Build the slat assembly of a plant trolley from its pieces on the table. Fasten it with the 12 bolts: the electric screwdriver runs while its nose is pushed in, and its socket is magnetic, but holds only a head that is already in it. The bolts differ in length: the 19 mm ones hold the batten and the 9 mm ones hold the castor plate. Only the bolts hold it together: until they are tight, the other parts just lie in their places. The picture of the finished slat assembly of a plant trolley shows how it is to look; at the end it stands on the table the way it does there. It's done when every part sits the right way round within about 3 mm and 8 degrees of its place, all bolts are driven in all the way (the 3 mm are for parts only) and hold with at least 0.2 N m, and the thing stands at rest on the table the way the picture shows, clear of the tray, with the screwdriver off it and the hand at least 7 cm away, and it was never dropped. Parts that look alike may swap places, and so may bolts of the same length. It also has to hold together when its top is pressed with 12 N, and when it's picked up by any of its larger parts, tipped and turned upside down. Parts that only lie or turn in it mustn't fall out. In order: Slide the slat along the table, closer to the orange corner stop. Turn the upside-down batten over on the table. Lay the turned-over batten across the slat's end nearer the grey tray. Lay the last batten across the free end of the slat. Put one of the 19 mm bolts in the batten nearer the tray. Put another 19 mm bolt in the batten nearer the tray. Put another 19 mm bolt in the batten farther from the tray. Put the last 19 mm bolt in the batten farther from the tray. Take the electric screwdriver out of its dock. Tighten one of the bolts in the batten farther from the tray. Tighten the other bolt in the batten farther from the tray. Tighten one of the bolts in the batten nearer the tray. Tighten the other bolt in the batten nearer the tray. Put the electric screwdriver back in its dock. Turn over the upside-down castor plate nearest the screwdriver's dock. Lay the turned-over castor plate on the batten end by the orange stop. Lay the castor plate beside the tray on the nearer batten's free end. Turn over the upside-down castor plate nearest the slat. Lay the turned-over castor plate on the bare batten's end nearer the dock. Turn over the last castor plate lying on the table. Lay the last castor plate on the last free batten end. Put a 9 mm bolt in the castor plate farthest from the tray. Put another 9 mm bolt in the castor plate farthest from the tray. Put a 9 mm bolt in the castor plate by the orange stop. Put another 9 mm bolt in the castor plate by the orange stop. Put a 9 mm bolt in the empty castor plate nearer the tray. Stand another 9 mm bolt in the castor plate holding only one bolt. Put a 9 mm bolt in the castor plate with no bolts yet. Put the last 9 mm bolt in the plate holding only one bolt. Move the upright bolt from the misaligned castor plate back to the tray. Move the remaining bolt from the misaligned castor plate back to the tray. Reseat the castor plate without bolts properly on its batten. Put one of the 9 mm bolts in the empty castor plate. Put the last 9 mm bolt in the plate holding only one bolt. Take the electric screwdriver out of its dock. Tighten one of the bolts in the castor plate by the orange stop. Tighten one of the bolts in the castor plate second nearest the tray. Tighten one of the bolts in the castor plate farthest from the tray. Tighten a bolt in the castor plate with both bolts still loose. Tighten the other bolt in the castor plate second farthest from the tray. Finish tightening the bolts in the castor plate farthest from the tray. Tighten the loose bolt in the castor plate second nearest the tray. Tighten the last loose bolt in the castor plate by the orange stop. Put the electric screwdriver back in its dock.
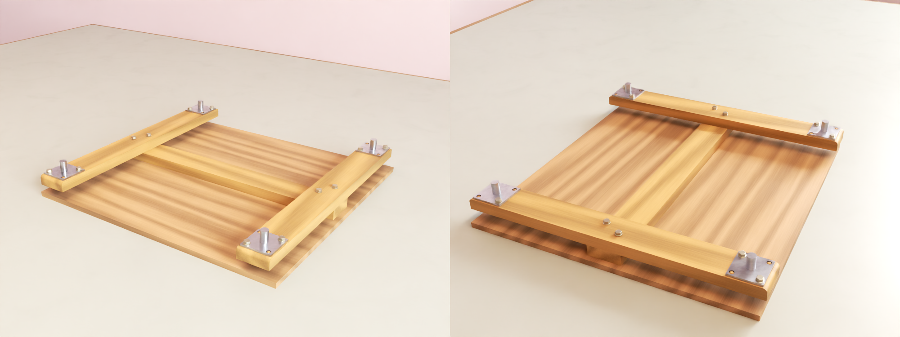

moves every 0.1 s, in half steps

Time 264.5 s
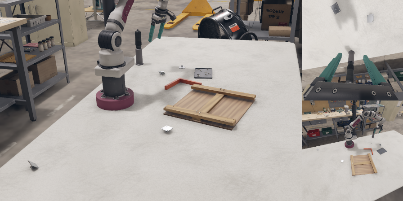C524 R497620728476595517439499421070

R443500566496484495500
R453502550499486496500
R467502536501490497500
R483502520
hold
